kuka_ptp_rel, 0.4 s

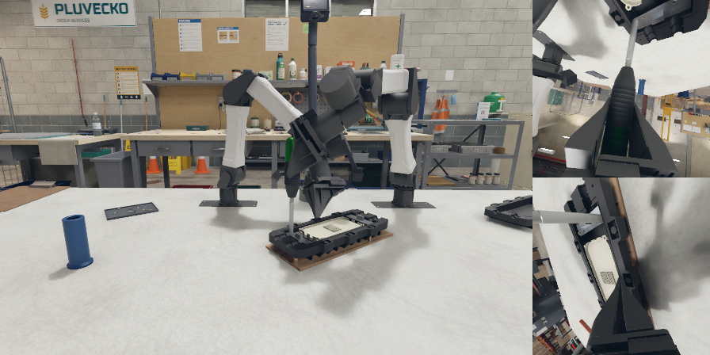R joints 65 7 124 23 116 -58, 308 -33 55, 57 17 -80, -71 -39 -59, 0. L joints 40 29 66 48 45 -43, 380 -100 181, -13 -82 -57, 99 -15 -1, 35. Camera 1019 -143 312, -97 -3 -22, -3 100 0

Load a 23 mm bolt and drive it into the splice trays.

R: GRIP(0.7)
L: PTP_REL {A1 0.01, A2 -2.13, A3 -0.01, A4 0.06, A5 0.01, A6 -0.03}
L: GRIP(25.2)
